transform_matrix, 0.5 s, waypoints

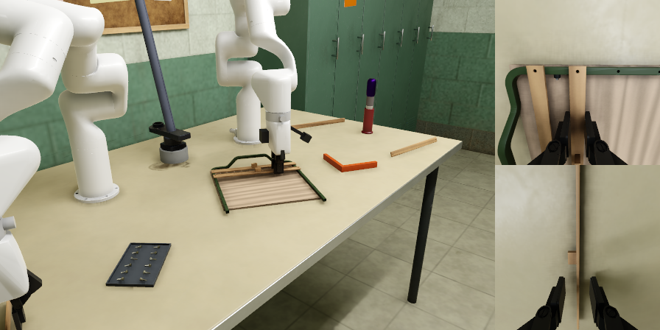R 480 -710 48, 0 0 -100, -34 -94 0, 34. L 379 119 39, -1 1 -100, 83 -56 -2, 18. Camera 1127 -812 512, -64 68 -37, 73 68 -2
right matrix: 0.942 -0.336 -0.002 0.480 -0.336 -0.942 0.004 -0.710 -0.003 -0.003 -1.000 0.048; gripper: 0.034
left matrix: 0.564 0.826 -0.012 0.379 0.826 -0.564 0.013 0.119 0.004 -0.017 -1.000 0.039; gripper: 0.018

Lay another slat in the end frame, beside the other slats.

right matrix: 0.942 -0.337 0.001 0.481 -0.337 -0.942 0.002 -0.709 0.000 -0.002 -1.000 0.031
left matrix: 0.564 0.826 -0.014 0.379 0.826 -0.564 0.014 0.119 0.003 -0.019 -1.000 0.037; gripper: 0.000
